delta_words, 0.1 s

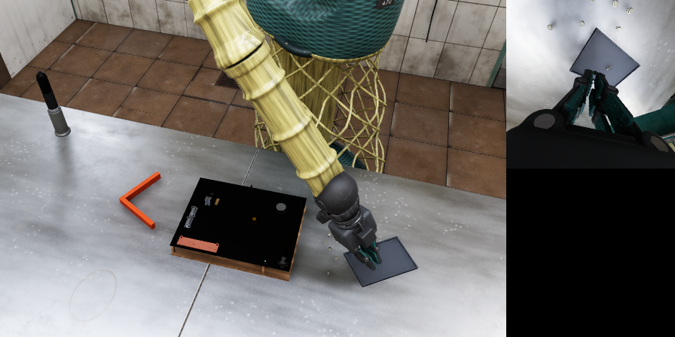R 255 925 601, 42 91 -5, 73 -30 61, 7. Base. Camera 1762, 0 73 69, 100 0 0

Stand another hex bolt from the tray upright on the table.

R left 13 down 7 near 6 tipaway 4 cw 3 tipleft 8 open 1 B500500500
